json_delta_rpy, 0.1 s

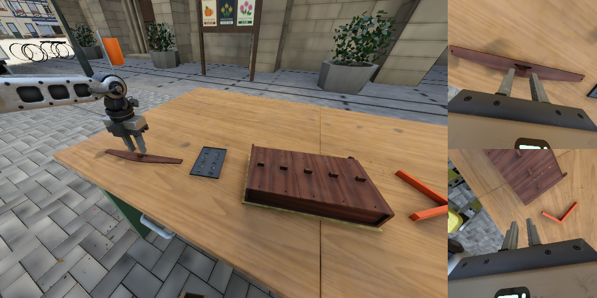R 330 -300 1031, 0 0 -100, 87 -50 0, 19. L 494 360 802, 0 0 -100, -8 -100 0, 33. Base. Head 7 38. Camera 126 11 1123, 78 10 -62, 12 -99 0

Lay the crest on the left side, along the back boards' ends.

{"left": {"position": {"x": 0.0, "y": 0.0, "z": -5.7}}}
